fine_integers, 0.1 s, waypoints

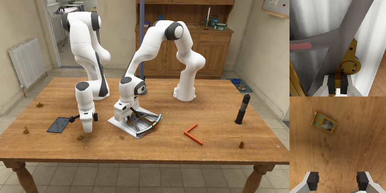R 523 -300 68, 0 0 -100, -98 -22 0, 55. L 407 -83 46, -1 0 -100, 79 -61 0, 7. Camera 1387 28 822, -85 0 -53, -1 100 1
52313,-29987,6839,24459,-19653,-39,5500,40694,-8263,4555,-28198,-13808,108,674

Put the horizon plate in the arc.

52296,-30000,6870,24364,-19849,41,5500,40692,-8164,4504,-28198,-13691,148,1395
